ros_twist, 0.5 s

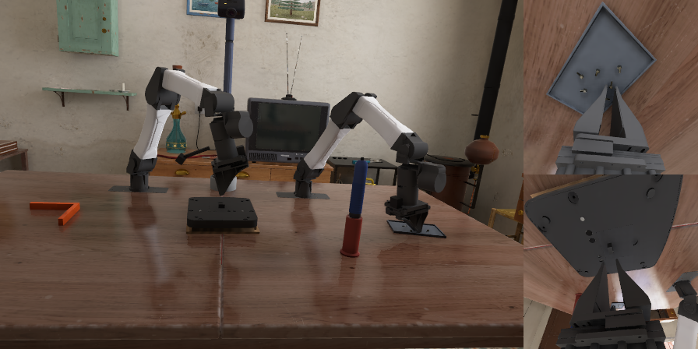R 348 -9 91, -1 28 -96, -100 -6 -1, 18. L 403 572 16, -4 14 -99, 96 28 0, 13. Camera 1360 -9 386, -97 11 -23, 10 99 7

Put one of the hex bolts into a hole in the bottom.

right_twist: {linear: {x: 0.000, y: 0.000, z: 0.000}, angular: {x: 0.00, y: 0.00, z: 0.00}}
right_gripper: {position: 0.018}
left_twist: {linear: {x: 0.000, y: 0.000, z: 0.000}, angular: {x: 0.00, y: 0.00, z: 0.00}}
left_gripper: {position: 0.010}
